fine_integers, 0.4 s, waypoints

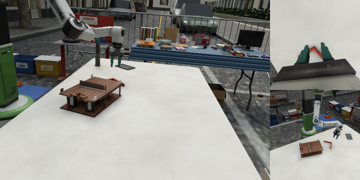R 748 81 855, -3 -9 -100, 94 34 -6, 40. Base. Camera 1059 -1394 1266, -10 93 -36, 99 13 7
74821,8094,85465,17836,25487,-1497,4008,0,0,0

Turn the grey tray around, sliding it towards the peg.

74942,23441,83129,12743,28585,-660,4008,0,-1,-1
